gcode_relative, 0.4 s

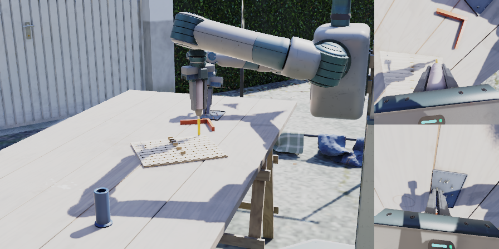R 651 -367 18, -1 31 -95, -100 -3 0, 5. L 572 -33 133, 0 0 -100, -62 -78 0, 35. Base. Camera -41 1696 618, 34 -89 -29, -94 -35 -2

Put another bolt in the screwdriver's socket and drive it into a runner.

T1 G91 G1 X-0.3 Y1.1 Z-1.3 A0.0 B0.0 C0.0 S7.7
T2 G91 G1 X-2.0 Y0.6 Z-3.9 A0.0 B0.0 C0.0 S0.0
